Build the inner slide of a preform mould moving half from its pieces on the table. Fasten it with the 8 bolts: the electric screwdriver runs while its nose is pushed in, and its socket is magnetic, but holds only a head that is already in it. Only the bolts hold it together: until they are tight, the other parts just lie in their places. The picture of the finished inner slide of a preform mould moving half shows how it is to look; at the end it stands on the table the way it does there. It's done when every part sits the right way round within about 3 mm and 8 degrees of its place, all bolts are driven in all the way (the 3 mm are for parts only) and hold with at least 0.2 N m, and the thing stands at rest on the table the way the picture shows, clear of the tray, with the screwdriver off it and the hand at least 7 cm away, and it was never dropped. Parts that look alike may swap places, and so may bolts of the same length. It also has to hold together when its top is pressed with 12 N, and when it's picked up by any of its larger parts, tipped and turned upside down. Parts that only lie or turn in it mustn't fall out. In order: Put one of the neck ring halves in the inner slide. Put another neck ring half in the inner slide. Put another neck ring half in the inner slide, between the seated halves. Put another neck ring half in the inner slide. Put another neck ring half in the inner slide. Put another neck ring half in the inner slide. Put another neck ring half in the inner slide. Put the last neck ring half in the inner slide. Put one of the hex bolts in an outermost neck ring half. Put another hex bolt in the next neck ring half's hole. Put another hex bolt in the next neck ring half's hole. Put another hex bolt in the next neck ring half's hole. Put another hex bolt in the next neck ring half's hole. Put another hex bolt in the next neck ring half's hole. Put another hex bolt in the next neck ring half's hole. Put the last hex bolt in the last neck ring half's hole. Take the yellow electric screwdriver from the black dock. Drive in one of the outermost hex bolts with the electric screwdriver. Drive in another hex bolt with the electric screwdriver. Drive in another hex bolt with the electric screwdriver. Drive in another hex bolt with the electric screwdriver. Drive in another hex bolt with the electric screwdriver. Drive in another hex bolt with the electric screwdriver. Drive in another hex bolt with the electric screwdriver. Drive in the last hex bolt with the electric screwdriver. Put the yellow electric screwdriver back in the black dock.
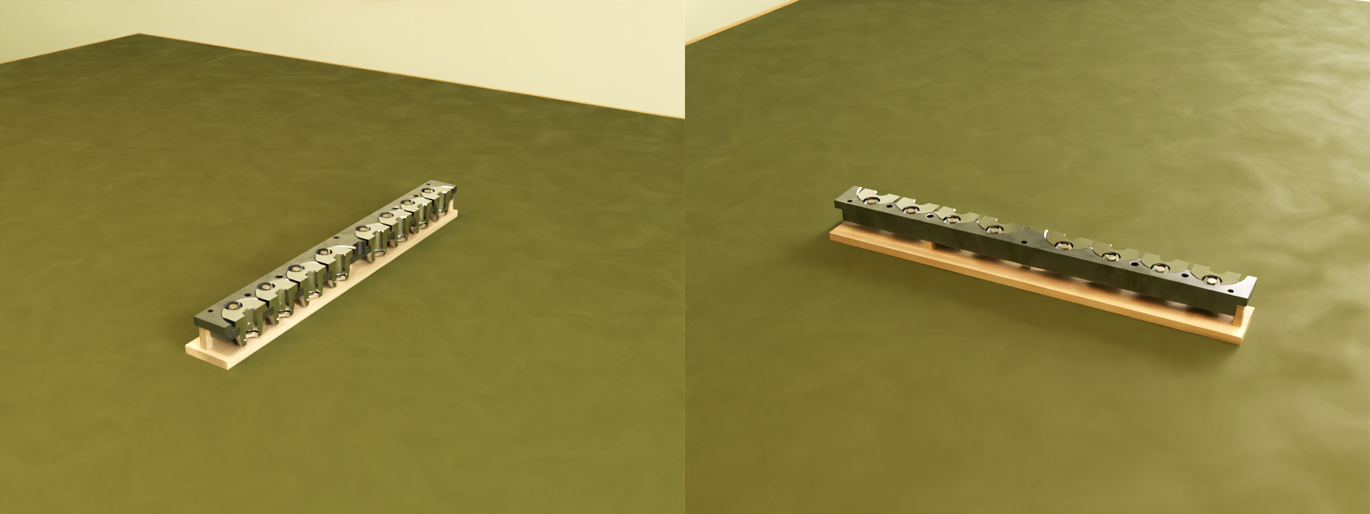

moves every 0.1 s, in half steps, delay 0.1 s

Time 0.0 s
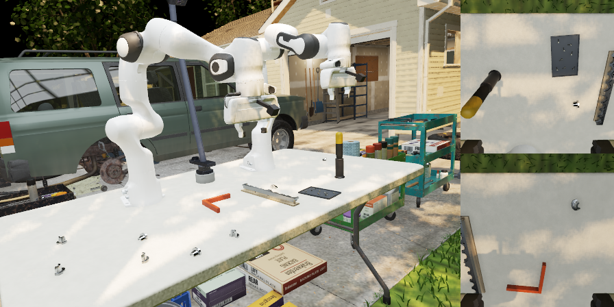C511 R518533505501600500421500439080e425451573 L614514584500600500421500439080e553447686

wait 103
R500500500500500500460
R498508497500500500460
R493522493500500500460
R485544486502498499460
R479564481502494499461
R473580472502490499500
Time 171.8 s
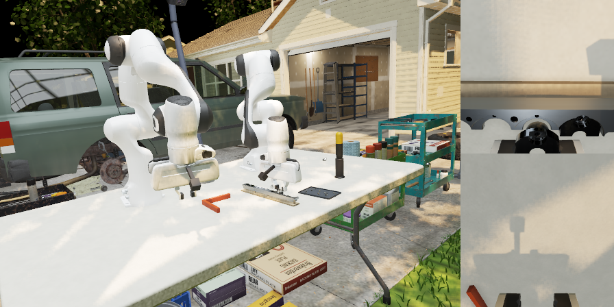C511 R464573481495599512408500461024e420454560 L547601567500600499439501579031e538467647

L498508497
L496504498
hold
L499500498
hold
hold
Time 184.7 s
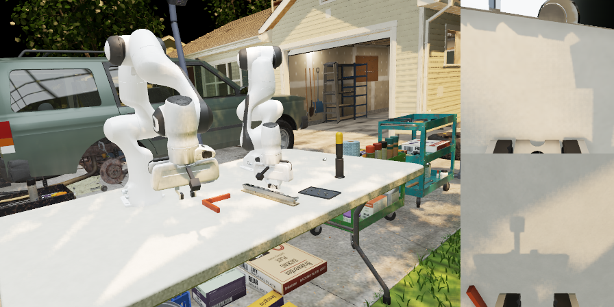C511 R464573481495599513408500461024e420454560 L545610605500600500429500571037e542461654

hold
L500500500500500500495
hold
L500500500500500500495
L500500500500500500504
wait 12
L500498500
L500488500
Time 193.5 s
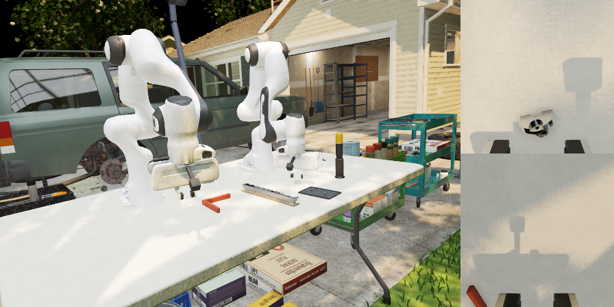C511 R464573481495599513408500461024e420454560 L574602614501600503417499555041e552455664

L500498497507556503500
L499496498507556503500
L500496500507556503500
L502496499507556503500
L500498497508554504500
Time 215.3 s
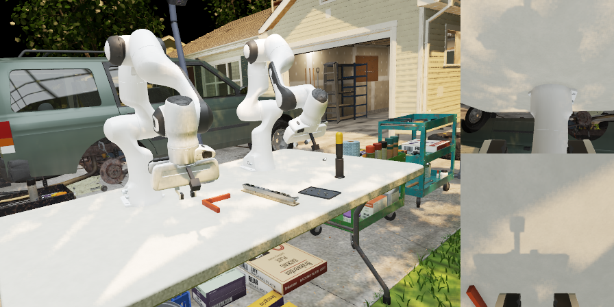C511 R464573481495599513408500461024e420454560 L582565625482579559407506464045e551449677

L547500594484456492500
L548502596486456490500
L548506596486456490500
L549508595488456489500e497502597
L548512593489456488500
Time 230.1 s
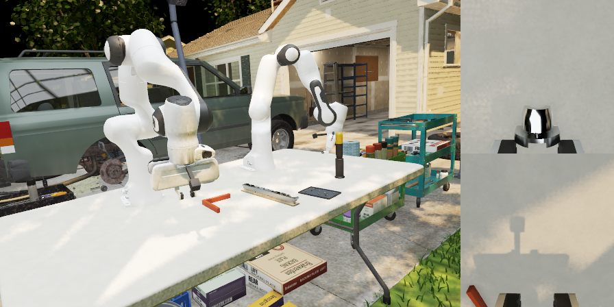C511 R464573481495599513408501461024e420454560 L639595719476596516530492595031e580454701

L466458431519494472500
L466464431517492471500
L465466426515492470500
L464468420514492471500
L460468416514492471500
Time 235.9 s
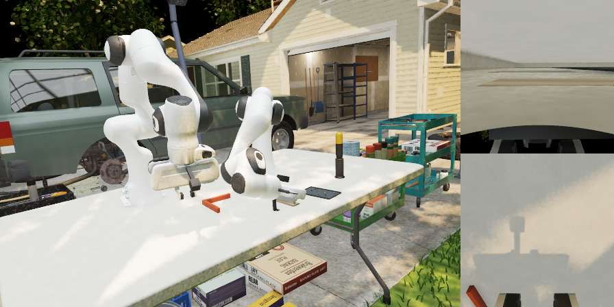C511 R464573481495599513408500461024e420454560 L558598553574533558438499579031e535522621

L497510500
L497506500
L498502497
L498500497
hold
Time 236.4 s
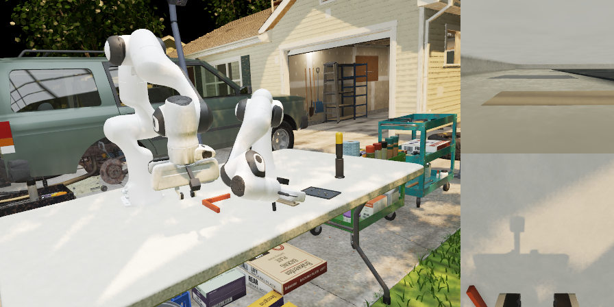C511 R464573481495599512408500461024e420454560 L557600553574533558438499579031e534525621

hold
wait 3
L500500500502500499514
L500500500502500499507
hold
hold
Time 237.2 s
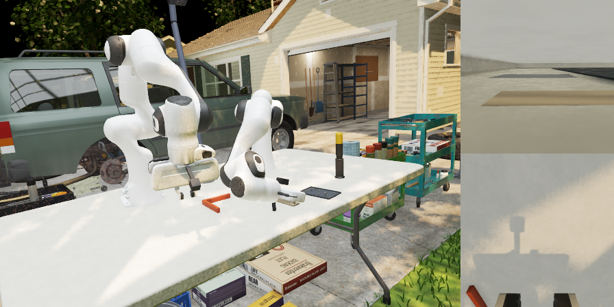C511 R464573481495599513408500461024e420454560 L557600553574533559438499579037e534526621

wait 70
L500498500
L500486500
L501470502498500501495
L508446504496500501500e524436503
L518436512492498503495
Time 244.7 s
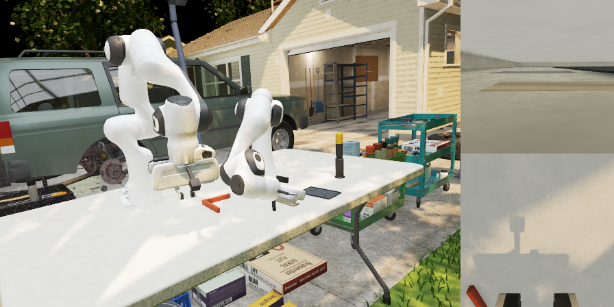C511 R464573481495599513408500461024e420454560 L557597553574533558438499579038e534522622

L535448522484496511495
L549470534475494520495
L559486542466492529500
L560498543460490538495
L558504540459490543500
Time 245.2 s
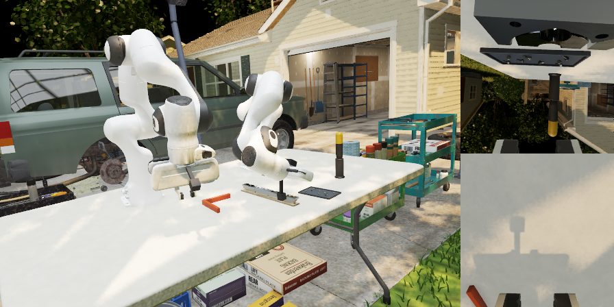C511 R464573481495599513408500461024e420454560 L566587559568551553436505577028e550494628

L554508538461490545495
L546508534461490545500
L545508532463488545494
L540506528465490544500
L537502525467492540500e550464568
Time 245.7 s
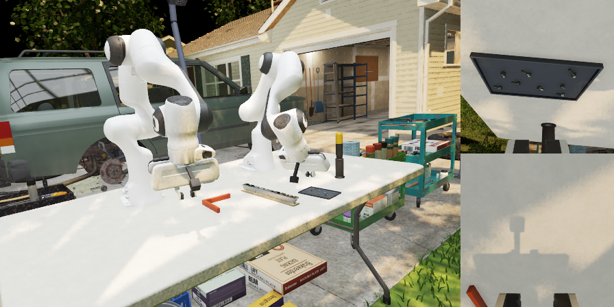C511 R464573481495599513408500461024e420454560 L580588569538586534428505569011e568472648

L536500524473492534500
L534500520480494527500
L526498516489498515500
L520498511494498509500
L511498505
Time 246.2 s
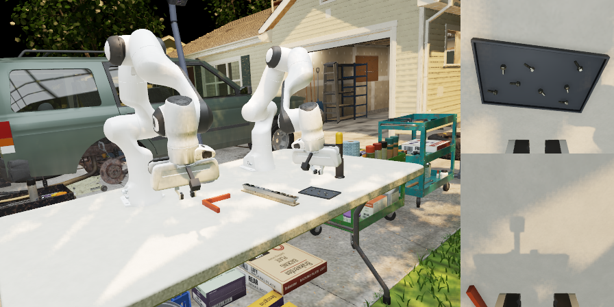C511 R464573481495599513408500461024e420454560 L588588575514598516424501565011e576465661

hold
L500500500
hold
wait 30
L498502501
L496506498498494501500
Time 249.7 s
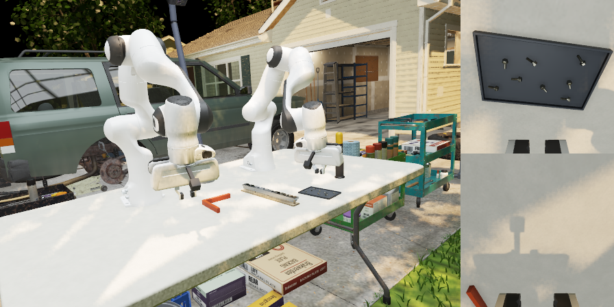C511 R464573481495599513408500461024e420454560 L590588576512598515423500564011e577465662

L495512496497486502500
L497516495493472505500
L495518493489460505500
L493516493486452505500
L491518494485448506500
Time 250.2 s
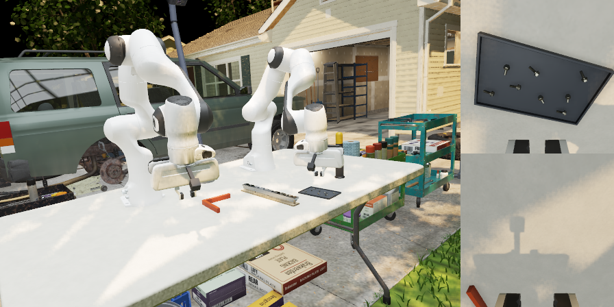C511 R464573481495599512408500461024e420454560 L589591575507599512412500548011e578466660

L494518495486446505500
L495518493485448503500
L493518493486448500500
L497518495486450500500
L495516493487456499500
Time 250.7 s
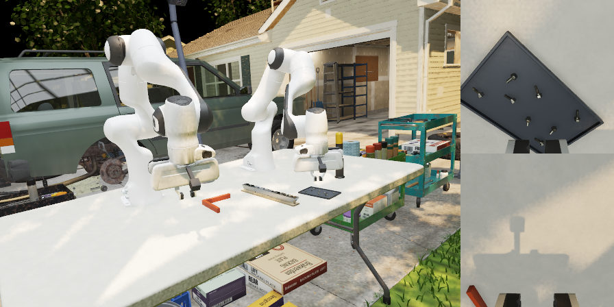C511 R464573481495599512408500461024e420454560 L587596573501600500400501501011e578467659

L498516497489464498500
L496516498492476499500
L500516500494486499500
L500518500
L500518500
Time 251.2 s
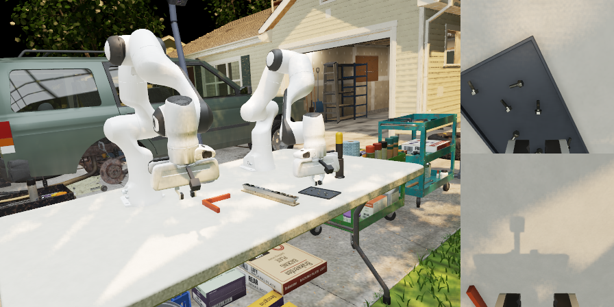C511 R464573481495599512408500461024e420454560 L586600572502600492404500472011e576468656

hold
hold
hold
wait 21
L500502500
L500506500
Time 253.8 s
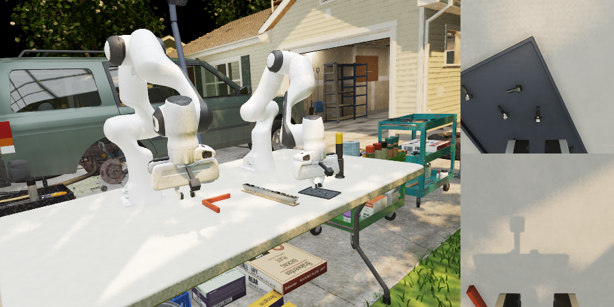C511 R464573481495599513408500461024e420454560 L586602572503600492404500472011e576469655

L500514500
L499520498
L499526498500502500500
L499522498
L501516502
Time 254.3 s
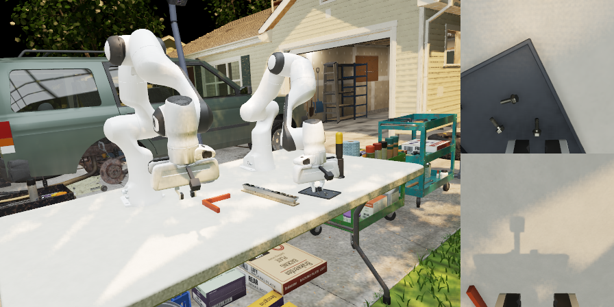C511 R464573481495599512408500461024e420454560 L586607572502600492404500472011e577472652

L500508500
L500506500
hold
hold
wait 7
L500500500500500500497
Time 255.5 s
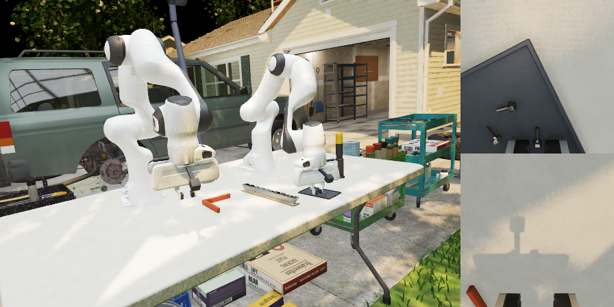C511 R464573481495599513408500461024e420454560 L586609572502600492404500472011e577474651

hold
L500500500500500500497
hold
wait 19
L498496501
L498482501
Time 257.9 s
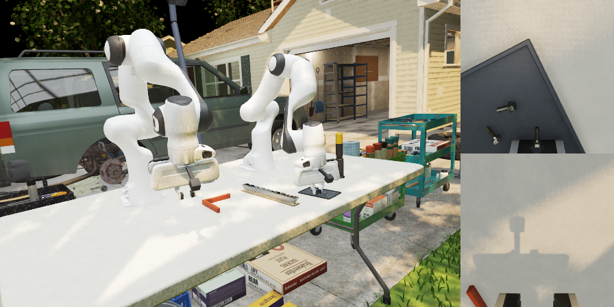C511 R464573481495599513408500461024e420454560 L586609572502600492404500472006e577474651

L499466498502502499500
L495454496504506495500
L488450494508514487500
L481452487513526476500
L476458483518534470500
